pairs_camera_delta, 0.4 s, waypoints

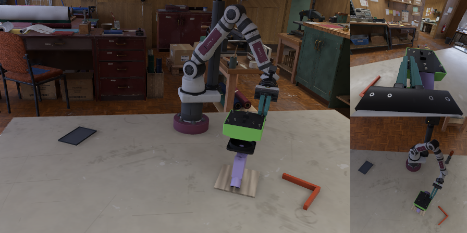R 291 -18 1077, -32 55 -77, -95 -16 28, 6. Camera 674, 3 -91 -40

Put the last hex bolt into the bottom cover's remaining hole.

position x=-2 y=+1 z=+1 rotation rx=-0.2 ry=+0.2 rz=-0.4 grip=-6
